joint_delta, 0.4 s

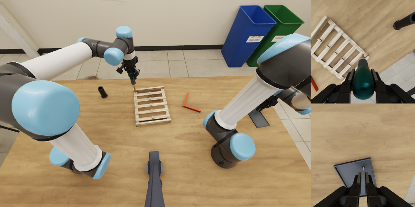R joints -61 13 124 130 100 125, 351 -751 44, -21 2 -98, -9 -100 -1, 8. L joints 18 9 99 108 91 -22, 530 129 220, -1 1 -100, 64 77 0, 37. Camera -91 -2 850, 53 -2 -85, -3 -100 0

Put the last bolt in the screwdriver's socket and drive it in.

R498511504514499508501 L500502506508500500491
